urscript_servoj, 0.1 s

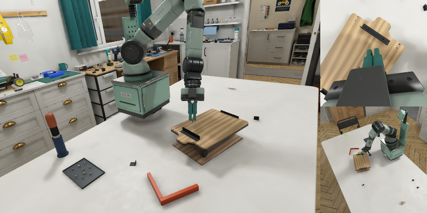R joints -31 45 -34 136 47 -8 24, 376 -125 133, 23 -46 -86, -90 -44 0, 6. Camera 717 -763 517, -57 71 -41, 80 59 -8
servoj([-0.5492, 0.7812, -0.5971, 2.3717, 0.8285, -0.1460, 0.4174])
rq_move(239)

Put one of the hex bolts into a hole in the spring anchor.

servoj([-0.4225, 0.7408, -0.5888, 2.3006, 0.7737, 0.0399, 0.3811])
rq_move(255)
